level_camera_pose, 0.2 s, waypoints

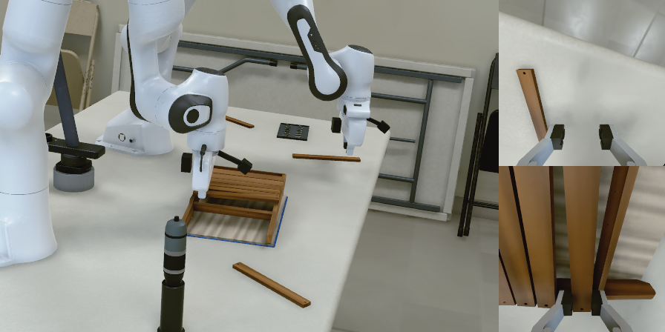R -55 681 1704, 0 100 2, -4 2 -100, 20. L 332 684 2109, 0 100 0, 4 0 -100, 40. Camera 751, 3 34 94, 100 -8 0
R486670676500600502496502400020 L583671777500600500504500400040

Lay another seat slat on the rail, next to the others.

R486671676500600502496502400000
